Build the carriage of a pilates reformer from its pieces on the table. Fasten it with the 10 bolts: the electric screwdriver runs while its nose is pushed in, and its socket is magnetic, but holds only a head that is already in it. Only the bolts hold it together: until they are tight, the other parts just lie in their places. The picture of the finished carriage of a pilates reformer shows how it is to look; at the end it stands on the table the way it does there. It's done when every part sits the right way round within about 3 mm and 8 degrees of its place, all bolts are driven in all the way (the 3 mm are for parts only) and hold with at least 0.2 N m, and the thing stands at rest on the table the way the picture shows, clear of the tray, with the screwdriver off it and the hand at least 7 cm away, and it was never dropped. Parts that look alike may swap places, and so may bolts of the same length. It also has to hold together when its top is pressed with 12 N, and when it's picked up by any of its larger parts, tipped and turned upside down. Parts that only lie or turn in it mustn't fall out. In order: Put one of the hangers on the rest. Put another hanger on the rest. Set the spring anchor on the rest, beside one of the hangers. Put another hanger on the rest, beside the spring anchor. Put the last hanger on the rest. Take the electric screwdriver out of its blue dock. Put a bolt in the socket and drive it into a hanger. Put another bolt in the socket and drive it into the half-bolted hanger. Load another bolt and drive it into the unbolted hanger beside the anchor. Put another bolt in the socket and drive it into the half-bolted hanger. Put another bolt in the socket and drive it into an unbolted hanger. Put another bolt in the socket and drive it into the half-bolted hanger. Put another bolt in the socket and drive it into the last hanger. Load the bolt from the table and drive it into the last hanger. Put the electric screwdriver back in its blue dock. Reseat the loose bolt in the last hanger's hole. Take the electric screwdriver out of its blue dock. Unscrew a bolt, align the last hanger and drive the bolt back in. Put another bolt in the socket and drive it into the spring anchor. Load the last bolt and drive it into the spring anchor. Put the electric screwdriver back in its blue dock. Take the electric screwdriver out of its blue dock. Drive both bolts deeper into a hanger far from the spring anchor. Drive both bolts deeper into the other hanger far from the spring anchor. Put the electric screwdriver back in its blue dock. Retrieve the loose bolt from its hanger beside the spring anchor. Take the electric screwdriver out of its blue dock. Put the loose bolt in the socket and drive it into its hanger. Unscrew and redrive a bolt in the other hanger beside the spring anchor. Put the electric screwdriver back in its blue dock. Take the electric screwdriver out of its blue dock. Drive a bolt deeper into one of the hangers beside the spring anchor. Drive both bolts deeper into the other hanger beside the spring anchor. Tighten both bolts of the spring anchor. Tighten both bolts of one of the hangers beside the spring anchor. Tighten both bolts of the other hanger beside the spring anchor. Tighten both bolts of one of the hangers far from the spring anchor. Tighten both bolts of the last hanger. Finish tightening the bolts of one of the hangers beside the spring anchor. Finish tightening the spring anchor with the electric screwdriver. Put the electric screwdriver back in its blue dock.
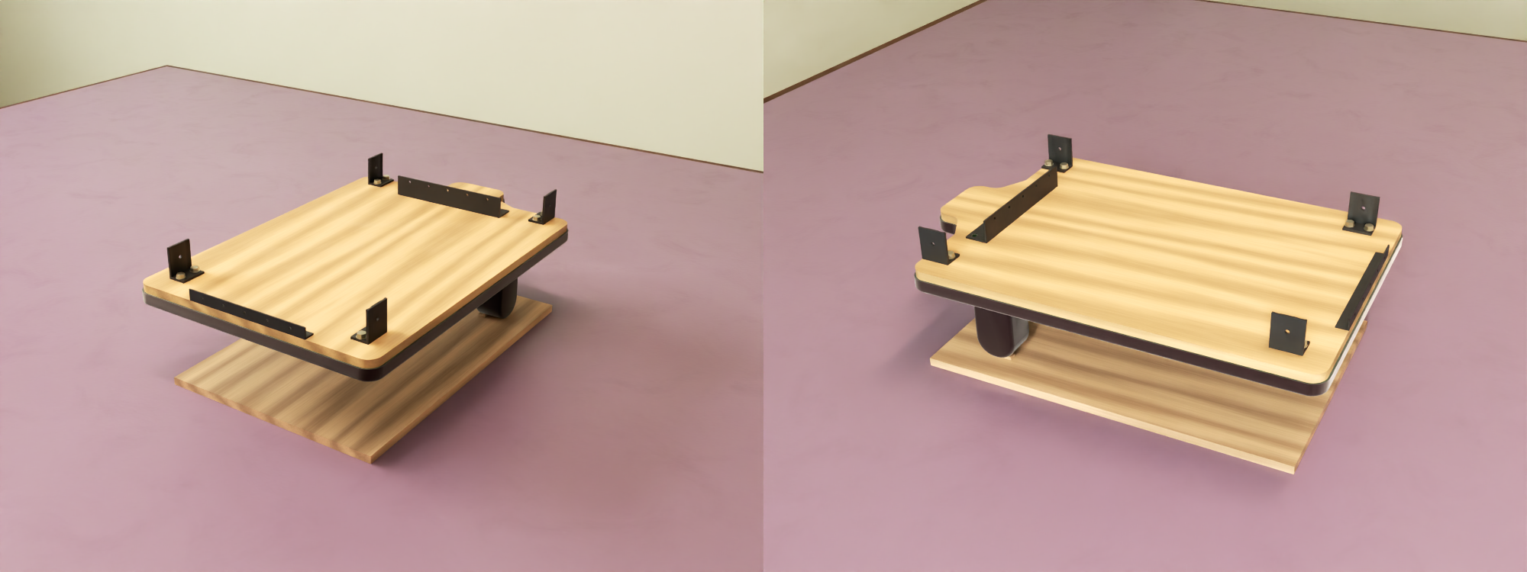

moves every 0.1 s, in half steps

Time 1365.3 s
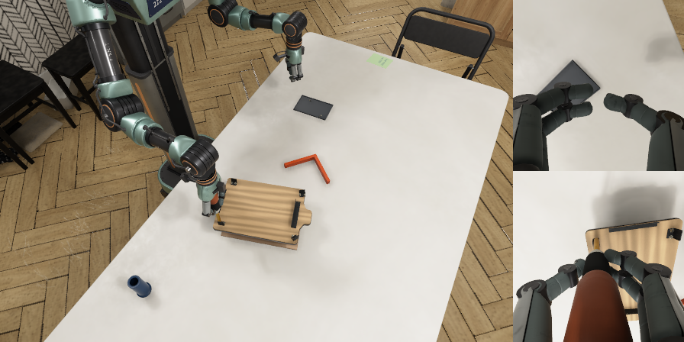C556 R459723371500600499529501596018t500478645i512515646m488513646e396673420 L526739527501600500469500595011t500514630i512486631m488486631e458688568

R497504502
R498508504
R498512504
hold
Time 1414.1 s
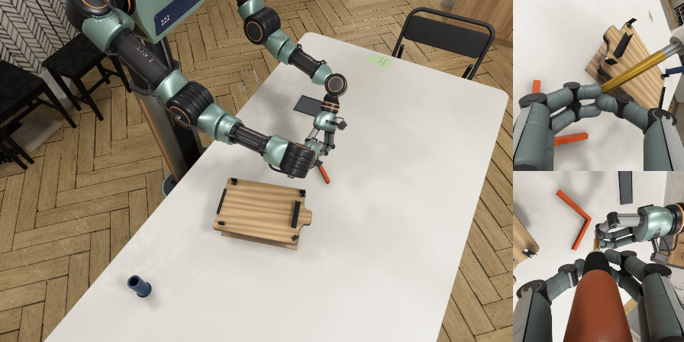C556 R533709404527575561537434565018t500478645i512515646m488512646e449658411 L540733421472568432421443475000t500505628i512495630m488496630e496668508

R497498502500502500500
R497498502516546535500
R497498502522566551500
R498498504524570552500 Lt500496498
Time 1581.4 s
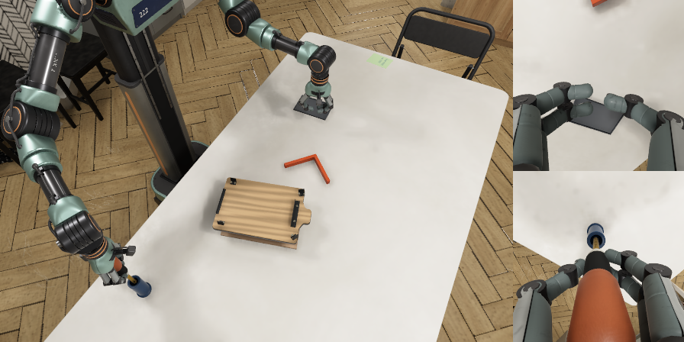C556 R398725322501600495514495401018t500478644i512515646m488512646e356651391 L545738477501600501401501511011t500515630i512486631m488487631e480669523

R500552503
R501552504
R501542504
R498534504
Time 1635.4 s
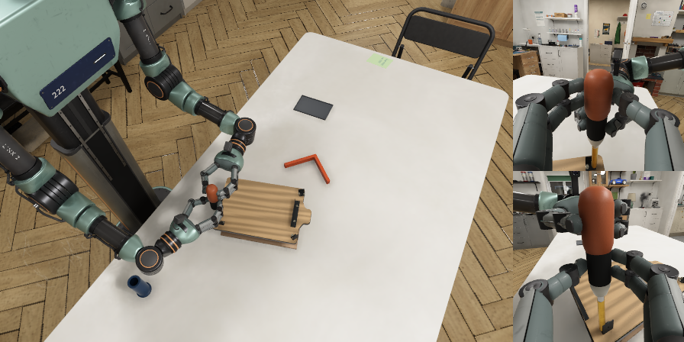C556 R458721371566504575575498434024t500480645i512521647m488521647e356687364 L460708374464501407407500536028t500522645i512478646m488478646e415687467

Rt500533482i500472488m500473488
R498498501
hold
hold
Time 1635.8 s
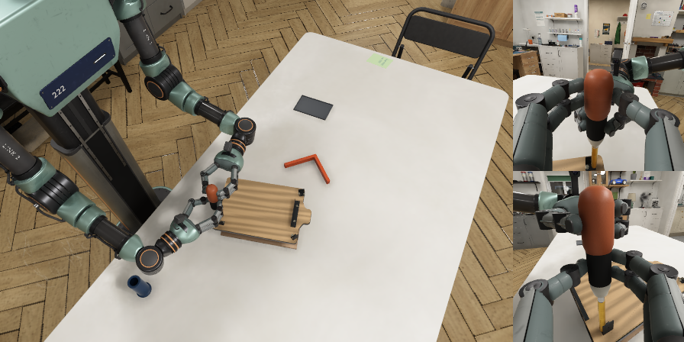C556 R458721371566504575575498434023t500481644i512520646m488520646e356687364 L460708374464501407407500536028t500522645i512477646m488478646e415687467

hold
hold
hold
hold
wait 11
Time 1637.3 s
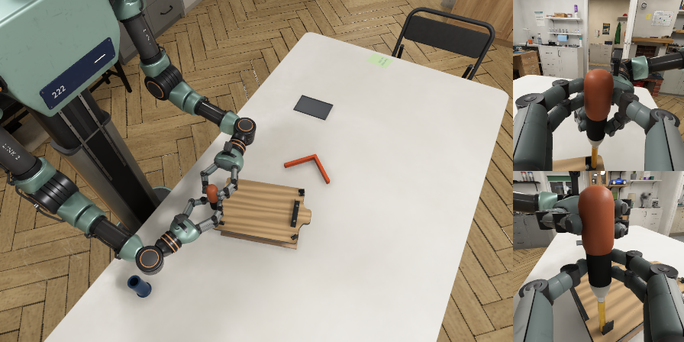C556 R458721371566504575575498434023t500481644i512520646m488520646e356687364 L460708374464501407407500536028t500522645i512477646m488478646e415687467

hold
hold
hold
hold
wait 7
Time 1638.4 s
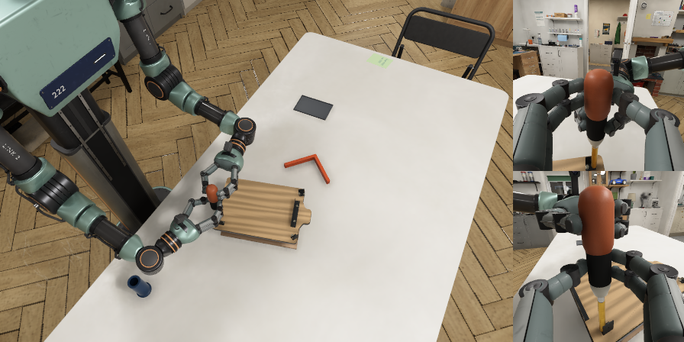C556 R458721371566504575575498434023t500481644i512520646m488520646e356687364 L460708373464501407407500536028t500522645i512477646m488478646e415687467

hold
hold
Rt500530484
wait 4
Rm500474489
hold
hold
hold
Li500526490
hold
hold
hold
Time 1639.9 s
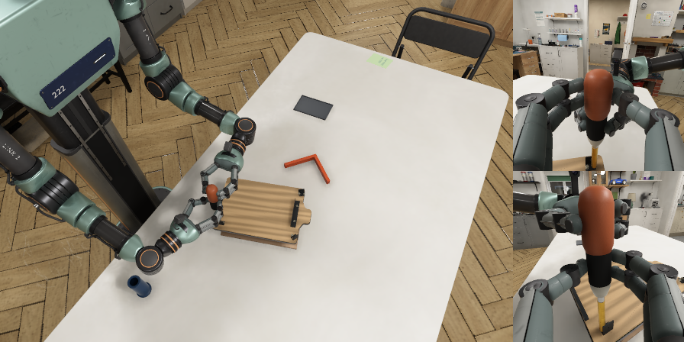C556 R458721371566504575575498434023t500481644i512520646m488520646e356687364 L460708373464501407407500536028t500522645i512477646m488477646e415687467

Li500526489
hold
hold
hold
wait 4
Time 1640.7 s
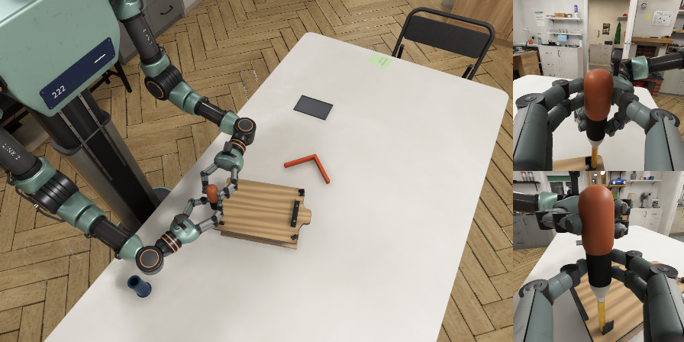C556 R458721371566504575575498434023t500481644i512520646m488520646e356687364 L460708374464501407407500536028t500522645i512477646m488477646e415687467

R498500501 L498500501
R496504501 L497504502
R496506501 L497506502
R496510501 L497510502
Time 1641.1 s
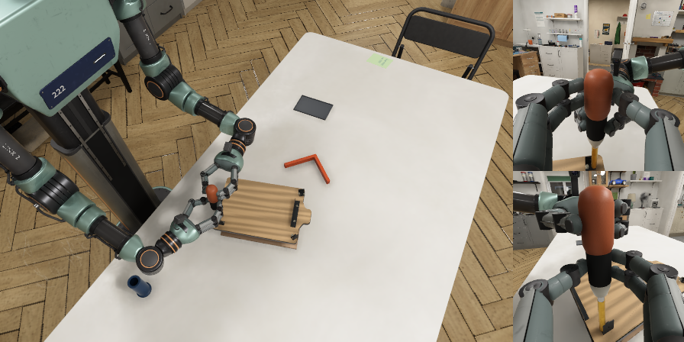C556 R458721371566504575575498434023t500481644i512520646m488520646e357687364 L460709374464501407407500536028t500522645i512477646m488477646e415687467

R497510500 L498510501
R497508500498500501500 L500508500
hold
L498504501
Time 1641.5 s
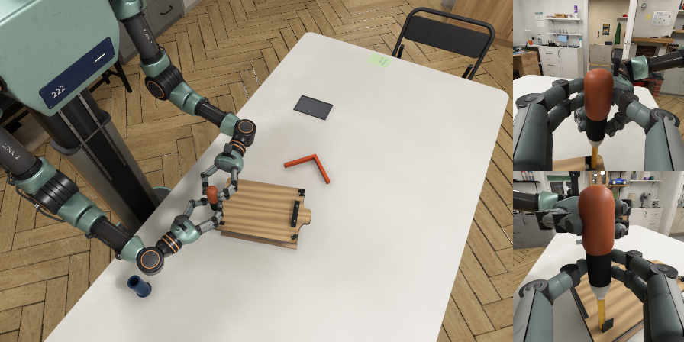C556 R458722371566504575575497434023t500481644i512520646m488520646e357687364 L460710373464500407407500536028t500522645i512477646m488477646e415687467

hold
hold
R497500500 L498500501
R496494501 L498494501
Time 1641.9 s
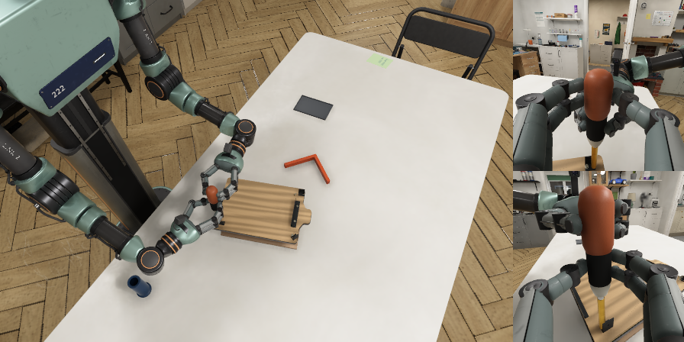C556 R458722371566504575575497434023t500481644i512520646m488520646e357687364 L460710373464501407407500536028t500522645i512477646m488477646e415687467

R497492502 L498492501
R497492502 L498494501
L498496501
hold
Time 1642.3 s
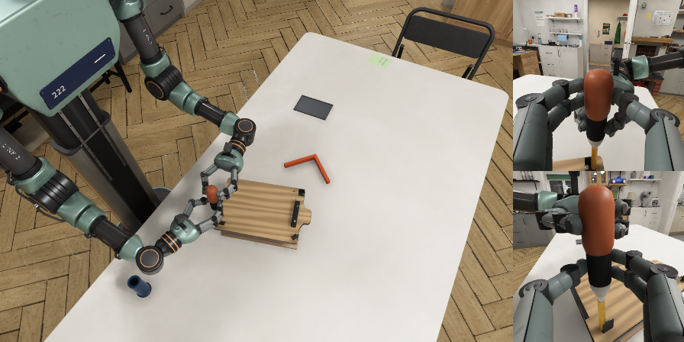C556 R458721371566505575575498434023t500481644i512520646m488520646e356687365 L460709373464501407407500536028t500522645i512477646m488477646e415687467

L498496501
Ri500473488
hold
hold
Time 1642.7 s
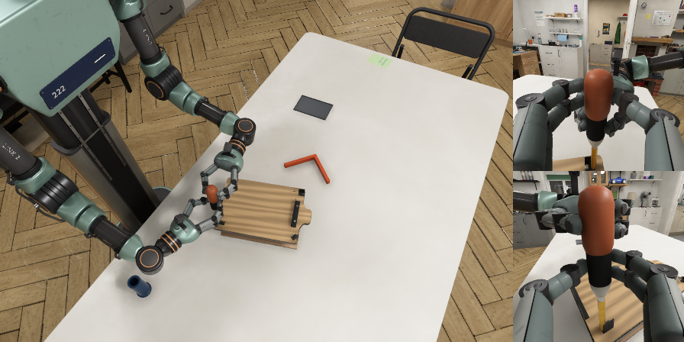C556 R458721371566505575575498434023t500481644i512520646m488520646e356687365 L460709374464501407407500536028t500522645i512477646m488477646e415687467

R496500501 L498500501
R496504501 L498504501
R496508501 L498508501
R497510500 L498510501
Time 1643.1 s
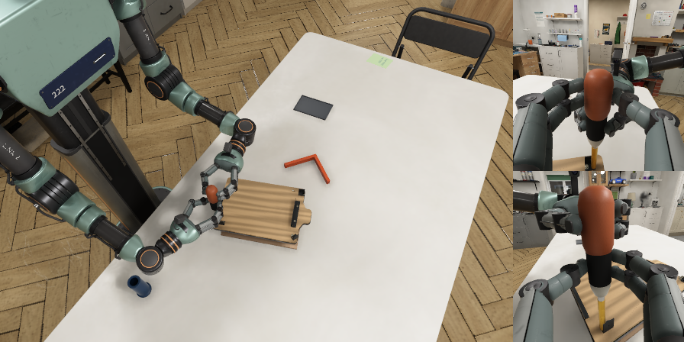C556 R458722371566504575575497434023t500481644i512520646m488520646e357687364 L460709374464501407407500536028t500522645i512477646m488477646e415687467

hold
hold
R497500500 L500498503
R497496500 L498494501
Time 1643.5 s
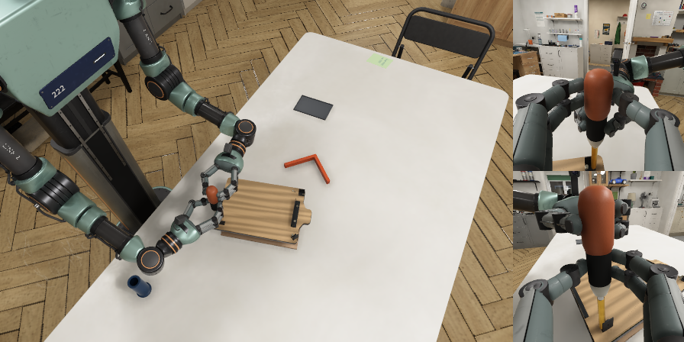C556 R458722371566504575575497434023t500481644i512520646m488520646e357687364 L460710374464501407407500536028t500522645i512477646m488477646e415687467

R497494500 L498492501
R497494500 L498492501
hold
hold
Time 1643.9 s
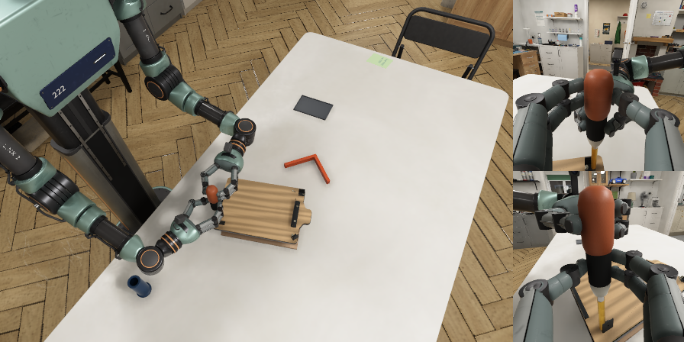C556 R458722371566505575575498434023t500481644i512520646m488520646e357687364 L460709373464501407407500536028t500522645i512477646m488477646e415687467

L498496501
hold
hold
hold
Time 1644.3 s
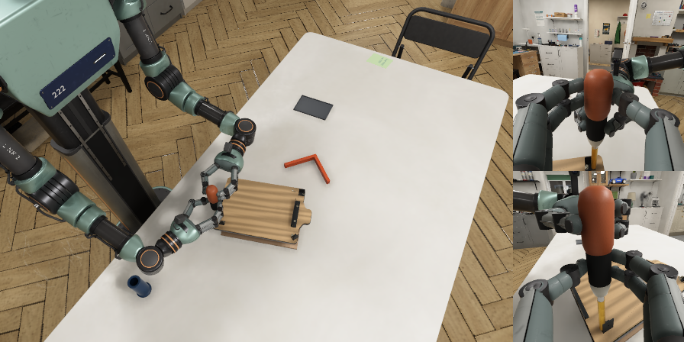C556 R458722371566505575575498434023t500481644i512520646m488520646e356687364 L460709373464501407407500536028t500522645i512477646m488477646e415687467

R497502500 L498500501
R497504500 L498504501
R496508501 L498508501
R496510501 L498508501
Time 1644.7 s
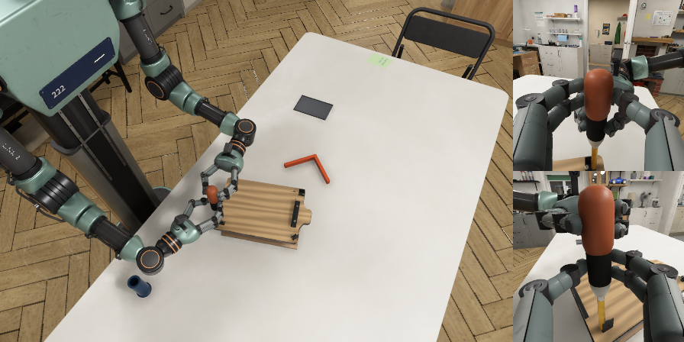C556 R458722371566504575575497434023t500481644i512520646m488520646e357687364 L460710373464501407407500536028t500522645i512477646m488477646e415687467

hold
R497502500
R496498501 L498496501
R496494501 L498492501
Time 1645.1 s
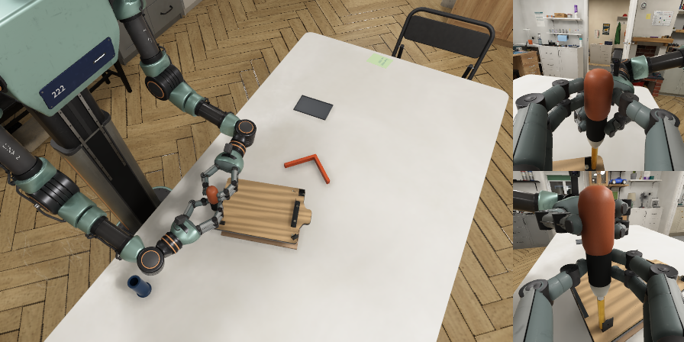C556 R458722371566504575575497434023t500481644i512520646m488520646e357687364 L460710373464501407407500536028t500522645i512477646m488477646e415687467

R496494501 L498494501
R496494501 L498494501
Rm500473488
hold
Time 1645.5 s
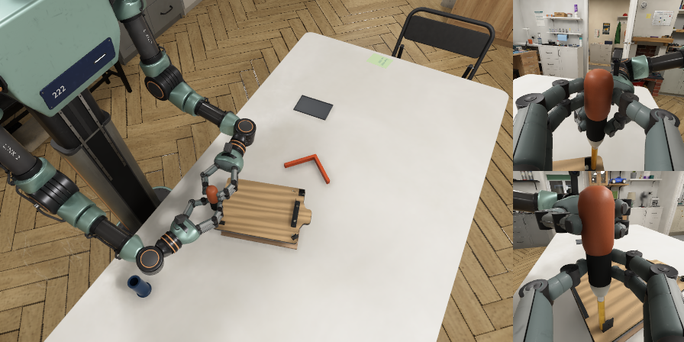C556 R458722371566505575575498434023t500481644i512520646m488520646e356687364 L460709373464501407407500536028t500522645i512477646m488478646e415687467

hold
hold
hold
hold
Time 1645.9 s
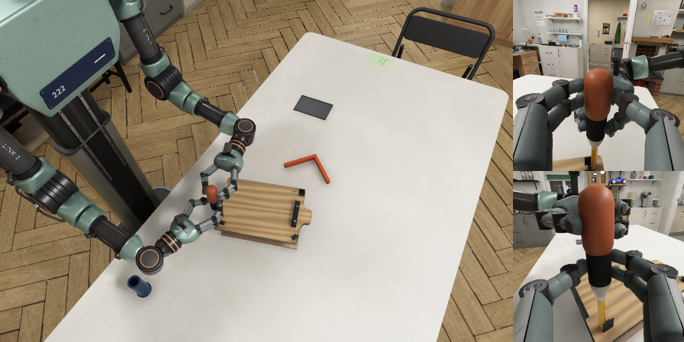C556 R458721371566505575575498434023t500481644i512520646m488520646e356687364 L460709373464501407407500536028t500522645i512477646m488477646e415687467

R497502502 L498502501
R497506502 L498506501
R497510502 L498510501
R496510501 L500508500
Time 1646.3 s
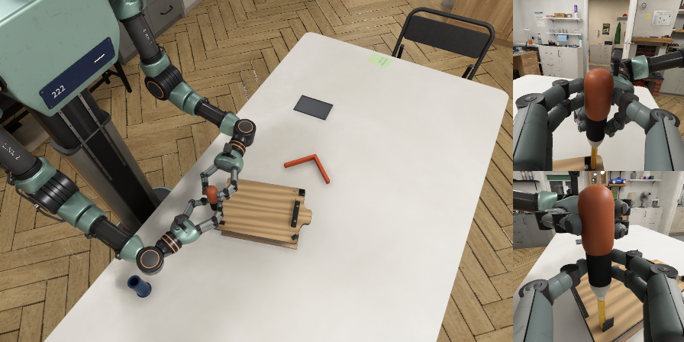C556 R458722371566504575575497434023t500481644i512520646m488520646e357687364 L460710373464501407407500536028t500522645i512477646m488477646e415687467

R496506501 L501506502
R496500501 L501500502t500467483
R496496501 L500496503
R496492501 L500492503
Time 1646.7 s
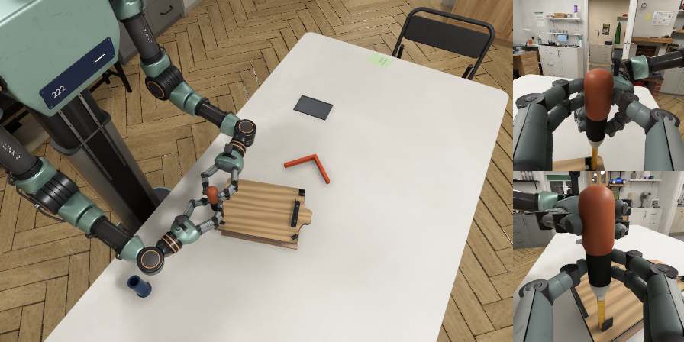C556 R458722371566504575575497434023t500481644i512520646m488520646e357687364 L460710373464501407407500536028t500522645i512477646m488478646e415687467

R494492499 L498492501
R494492499 L498494501
L498494501
hold
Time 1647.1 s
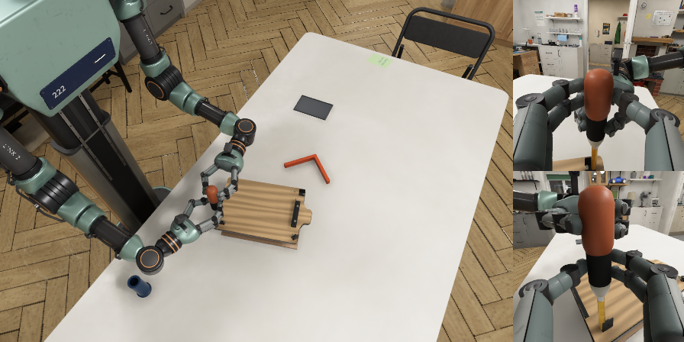C556 R458722371566505575575498434023t500481644i512520646m488520646e356687364 L460709373464501407407500536028t500522645i512477646m488478646e415687467

R496496501
hold
hold
R496498501500498500500t500518493i500484495m500485495 L498498501500498500500
